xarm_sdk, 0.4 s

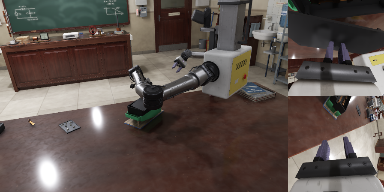R 469 -79 229, -3 86 -51, 48 46 74, 41. L 310 409 207, -39 -25 -88, -1 -96 27, 17. Base. Camera -600 1326 779, 66 -63 -41, -71 -70 -6
right.set_servo_cartesian([468.7, -79.0, 228.8, 124.6, -25.2, 165.5])
right.set_gripper_position(371)
left.set_servo_cartesian([310.4, 408.5, 206.6, 162.8, 22.2, -7.0])
left.set_gripper_position(155)
base.move(0.0, 0.0, 0.0)

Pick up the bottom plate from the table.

right.set_servo_cartesian([463.6, -64.5, 237.3, 117.5, -17.5, 182.3])
left.set_servo_cartesian([322.0, 325.5, 209.9, 160.0, 24.0, 7.1])
left.set_gripper_position(3)
